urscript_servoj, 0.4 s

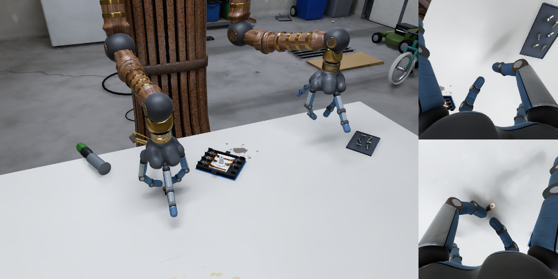R joints 5 4 -11 86 1 -90 -80, 562 -200 31, -1 0 -100, 8 100 0, 15, tips 0 -18 163, 146 0 157, 0 17 163, -145 0 159. L joints -4 0 29 104 0 -104 -115, 490 433 129, 0 0 -100, 0 100 0, 33, tips 0 26 179, 146 0 157, 0 -26 179, -144 0 159. Torso joints 582. Base. Camera 1364 -362 745, -77 30 -56, 36 93 1
servoj([0.0896, 0.0659, -0.1856, 1.5058, 0.0156, -1.5736, -1.3959]) # right
rq_move(235) # right
set_thumb([0.000, -0.018, 0.163]) # right
set_index([0.146, 0.000, 0.157]) # right
set_middle([0.000, 0.017, 0.163]) # right
set_ring([-0.145, 0.000, 0.159]) # right
servoj([-0.0688, -0.0071, 0.5073, 1.8237, 0.0071, -1.8102, -2.0023]) # left
rq_move(212) # left
set_thumb([0.000, 0.026, 0.179]) # left
set_index([0.146, 0.000, 0.157]) # left
set_middle([0.000, -0.026, 0.179]) # left
set_ring([-0.144, 0.000, 0.159]) # left
set_torso([0.582])
set_base([0.000, 0.000, 0.0000])

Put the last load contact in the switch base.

servoj([0.0883, 0.0641, -0.1851, 1.4388, 0.0149, -1.5015, -1.3959]) # right
set_index([0.146, 0.000, 0.158]) # right
set_middle([0.000, 0.017, 0.162]) # right
set_ring([-0.146, 0.000, 0.158]) # right
set_ring([-0.146, 0.000, 0.157]) # left
set_base([0.000, 0.000, 0.0002])
